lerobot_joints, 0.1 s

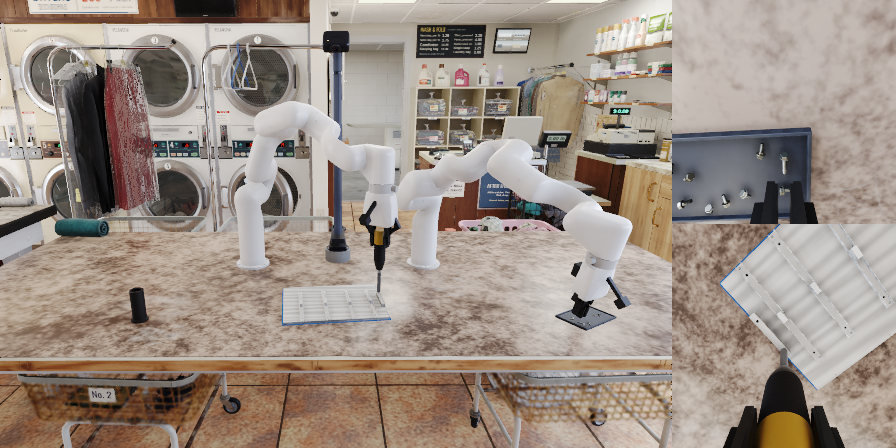R joints 79 20 -27 98 10 65 84, 375 129 203, -1 0 -100, -57 -82 1, 36. L joints -14 51 -32 76 23 72 -22, 544 686 51, -19 -9 -98, 45 -89 0, 8. Camera 1715 -6 627, -96 0 -27, 0 100 0
{"right_j1.pos": 78.7, "right_j2.pos": 19.9, "right_j3.pos": -27.0, "right_j4.pos": 97.8, "right_j5.pos": 10.0, "right_j6.pos": 65.1, "right_j7.pos": 83.8, "right_grip.pos": 40, "left_j1.pos": -14.3, "left_j2.pos": 51.5, "left_j3.pos": -32.1, "left_j4.pos": 75.9, "left_j5.pos": 23.4, "left_j6.pos": 71.9, "left_j7.pos": -21.7, "left_grip.pos": 9}

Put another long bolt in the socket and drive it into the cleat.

{"right_j1.pos": 78.9, "right_j2.pos": 19.8, "right_j3.pos": -27.0, "right_j4.pos": 98.7, "right_j5.pos": 9.9, "right_j6.pos": 63.9, "right_j7.pos": 83.9, "right_grip.pos": 0, "left_j1.pos": -14.3, "left_j2.pos": 51.5, "left_j3.pos": -32.1, "left_j4.pos": 75.9, "left_j5.pos": 23.3, "left_j6.pos": 71.9, "left_j7.pos": -21.7, "left_grip.pos": 10}
